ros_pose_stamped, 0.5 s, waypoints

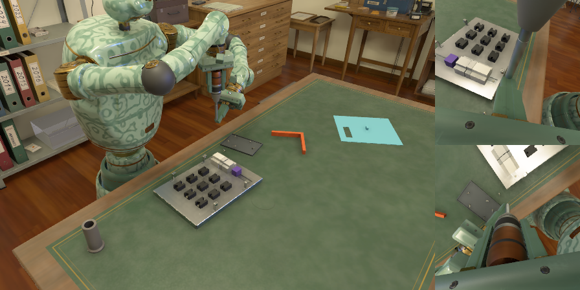R 436 51 279, 1 -1 -100, -65 -76 0, 38. L 437 66 145, -8 -86 -51, -100 9 0, 0. Base. Camera 930 -903 775, -38 73 -57, 89 45 -1
right_pose: {position: {x: 0.4363, y: 0.0515, z: 0.2793}, orientation: {x: 0.939, y: -0.345, z: 0.005, w: 0.003}}
right_gripper: {position: 0.0377}
left_pose: {position: {x: 0.4370, y: 0.0656, z: 0.1449}, orientation: {x: 0.586, y: -0.640, z: 0.335, w: 0.366}}
left_gripper: {position: 0.0000}
base: {forward: 0.0000, left: 0.0000, turn_left: 0.000}

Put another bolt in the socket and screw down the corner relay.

right_pose: {position: {x: 0.4353, y: 0.0518, z: 0.2859}, orientation: {x: 0.940, y: -0.340, z: 0.006, w: 0.002}}
right_gripper: {position: 0.0277}
left_pose: {position: {x: 0.4365, y: 0.0655, z: 0.1450}, orientation: {x: 0.586, y: -0.640, z: 0.335, w: 0.367}}
left_gripper: {position: 0.0001}
